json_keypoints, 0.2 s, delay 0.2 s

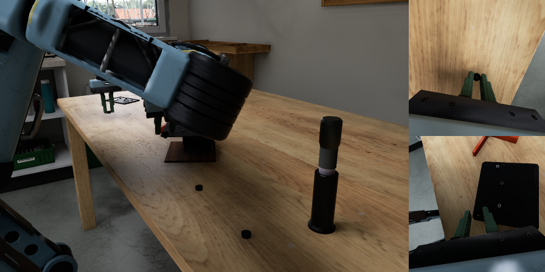R 380 -47 96, 10 56 -82, 98 -18 0, 27. L 365 489 39, 1 -2 -100, -100 6 -1, 16. Base. Camera 50 -855 356, 46 83 -31, 87 -49 -2
{"right": {"points": [367.6, -114.3, 194.7, 356.8, -42.7, 96.1, 403.3, -51.0, 96.4]}, "left": {"points": [364.5, 491.0, 159.2, 347.6, 489.6, 39.1, 383.3, 487.4, 39.4]}, "base": [0.0, 0.0, 0.000]}

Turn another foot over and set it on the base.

{"right": {"points": [369.9, -119.3, 216.9, 360.6, -42.8, 122.0, 406.6, -53.4, 120.6]}, "left": {"points": [376.5, 447.5, 193.8, 373.9, 420.0, 76.6, 393.9, 419.9, 77.8]}, "base": [0.0, 0.1, 0.000]}
